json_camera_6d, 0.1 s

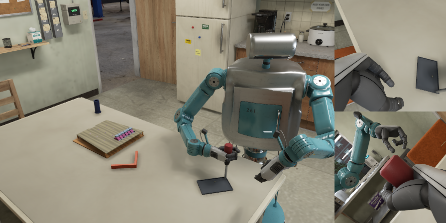R 341 191 1344, 98 -10 15, 18 47 -87, 0, tips 34 65 102, 20 39 66, 6 39 65. L 373 244 1145, -7 30 95, 65 -71 27, 14, tips 15 -26 124, 15 -68 125, 7 -44 74. Base. Camera 899, -3 -90 -43
{"right": {"position": [0.341, 0.191, 1.344], "rotation": [-0.016, -0.878, -0.477, 0.181, 0.467, -0.866], "gripper": 0.000, "thumb": [0.034, 0.065, 0.102], "index": [0.020, 0.039, 0.066], "middle": [0.006, 0.039, 0.065]}, "left": {"position": [0.373, 0.244, 1.145], "rotation": [-0.754, -0.641, 0.144, 0.653, -0.707, 0.273], "gripper": 0.014, "thumb": [0.015, -0.026, 0.124], "index": [0.015, -0.068, 0.125], "middle": [0.007, -0.044, 0.074]}, "base": [0.000, 0.000, 0.000]}

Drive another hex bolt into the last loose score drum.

{"right": {"position": [0.341, 0.192, 1.344], "rotation": [-0.017, -0.878, -0.478, 0.180, 0.468, -0.865], "gripper": 0.000, "thumb": [0.034, 0.066, 0.102], "index": [0.022, 0.048, 0.057], "middle": [0.006, 0.047, 0.058]}, "left": {"position": [0.373, 0.244, 1.145], "rotation": [-0.754, -0.641, 0.144, 0.653, -0.707, 0.273], "gripper": 0.014, "thumb": [0.015, -0.027, 0.124], "index": [0.015, -0.068, 0.125], "middle": [0.006, -0.044, 0.074]}, "base": [0.000, 0.000, 0.000]}
